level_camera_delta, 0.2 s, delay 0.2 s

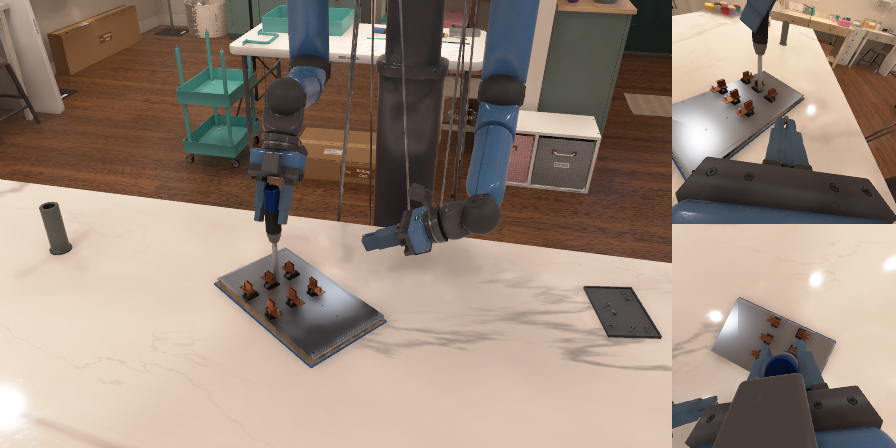R -121 569 965, -12 86 -50, -97 0 24, 35. L 68 649 1002, -89 41 21, 23 0 97, 3. Camera 747, 0 52 85, 100 0 0

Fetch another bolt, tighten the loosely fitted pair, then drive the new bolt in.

R500506501500500500465 L500500500500500500503
